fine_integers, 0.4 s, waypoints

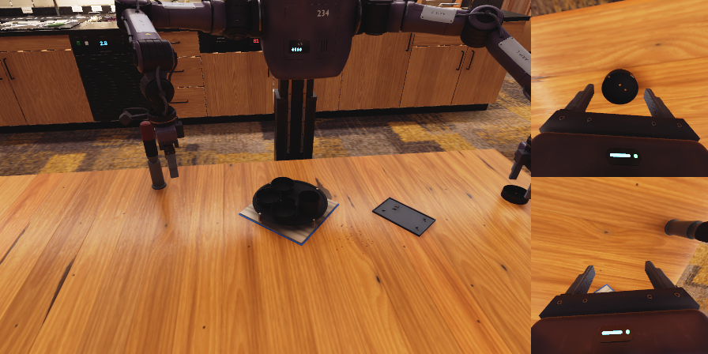R 428 -422 934, 0 0 -100, -96 -27 0, 92. L 454 611 808, 0 0 -100, 98 -22 0, 92. Base. Camera 1250 -229 1420, -83 6 -55, 8 100 -1
42832,-42245,93416,-25064,18939,-18,9216,45371,61132,80815,24469,19641,-9,9186,0,0,0

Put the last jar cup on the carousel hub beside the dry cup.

42846,-42247,93410,-25051,18931,4,9216,45321,60745,78116,24709,19361,-74,5186,-1,10,3
